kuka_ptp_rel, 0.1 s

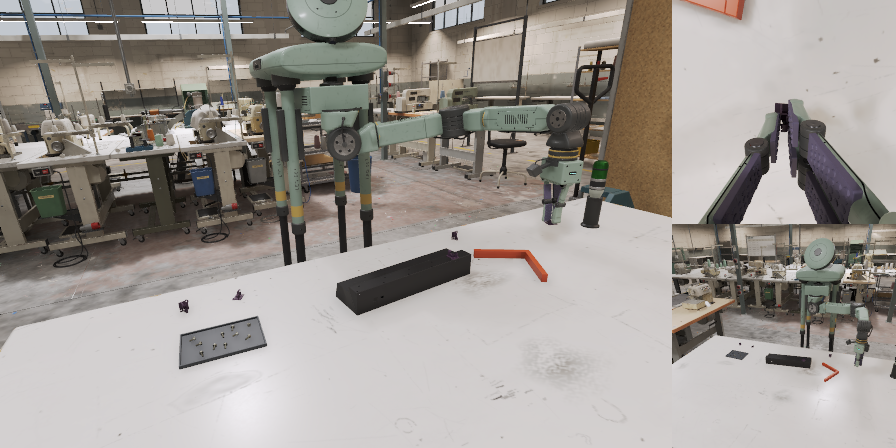R joints -71 97 89 71 84 93 106, 733 364 85, 0 1 -100, -96 27 0, 7. Torso joints 600. Base. Camera 1373 -503 429, -87 35 -34, 39 92 -6

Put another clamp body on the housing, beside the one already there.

PTP_REL {A1 0.08, A2 0.58, A3 -0.27, A4 2.63, A5 -0.83, A6 0.10, A7 -8.77}
GRIP(4.7)
